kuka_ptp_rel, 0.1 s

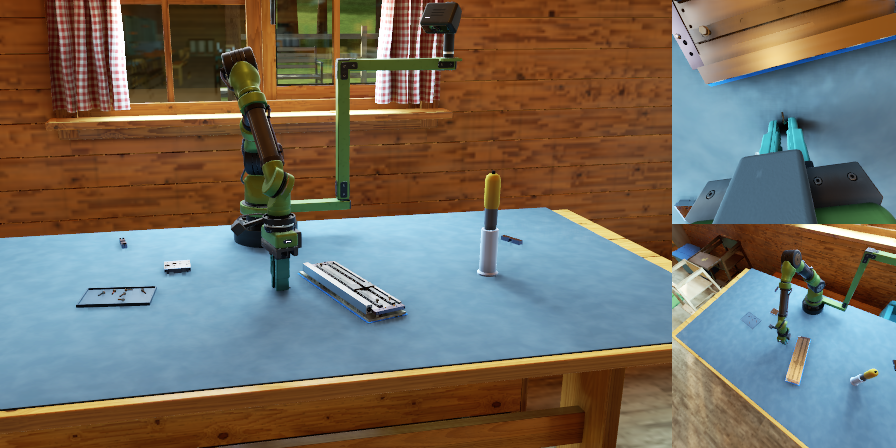R joints 24 33 27 114 -35 44 -97, 382 -12 15, 0 0 -100, 97 23 0, 14. Camera 1844 -194 570, -94 20 -28, 20 98 0

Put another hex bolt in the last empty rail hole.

PTP_REL {A1 -0.07, A2 0.14, A3 -0.10, A4 -0.21, A5 0.01, A6 0.08, A7 0.14}
GRIP(10.6)
